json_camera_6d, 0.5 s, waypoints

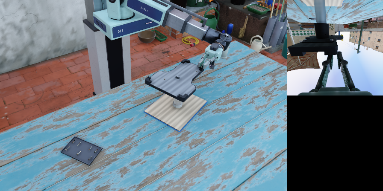R 280 -147 1194, -59 58 -55, 80 41 -43, 12. Base. Camera 878, 0 -76 -65
{"arm": {"position": [0.280, -0.147, 1.194], "rotation": [0.027, 0.703, 0.711, 0.805, 0.406, -0.433], "gripper": 0.012}, "base": [0.000, 0.000, 0.000]}

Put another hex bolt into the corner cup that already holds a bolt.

{"arm": {"position": [0.284, -0.159, 1.192], "rotation": [0.027, 0.703, 0.711, 0.805, 0.406, -0.433], "gripper": 0.012}, "base": [0.000, 0.000, 0.000]}
